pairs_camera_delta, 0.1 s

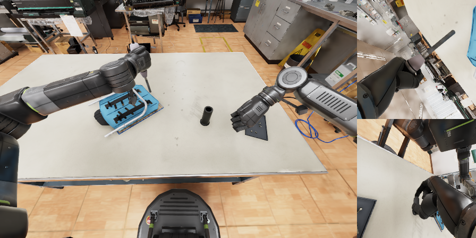R 232 24 496, -32 35 88, -61 63 -47, 0, tips 18 40 106, 19 52 108, 7 44 64, -10 42 57, -21 41 52. L -183 -254 500, -55 -56 62, -84 38 -39, 0, tips 35 -62 103, 19 -35 71, 6 -34 71, -9 -29 68, -21 -28 66. Base. Camera 1253, 0 -59 -81

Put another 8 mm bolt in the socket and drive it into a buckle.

R: position x=-55 y=-7 z=-3 rotation rx=+4.9 ry=-5.0 rz=+4.2 thumb thumb_x=+1 thumb_y=+4 thumb_z=-2 index index_x=+1 index_y=-4 index_z=-2 middle middle_x=+0 middle_y=+0 middle_z=+0 ring ring_x=+0 ring_y=+0 ring_z=+1 little little_x=+0 little_y=+0 little_z=+0 | L: position x=+42 y=+6 z=-7 rotation rx=-3.5 ry=+12.5 rz=+4.5 thumb thumb_x=-1 thumb_y=-3 thumb_z=-2 index index_x=+2 index_y=-11 index_z=-16 middle middle_x=+0 middle_y=-10 middle_z=-17 ring ring_x=-1 ring_y=-12 ring_z=-19 little little_x=-2 little_y=-12 little_z=-19 | base forward=+0 left=+0 turn_left=+0.0
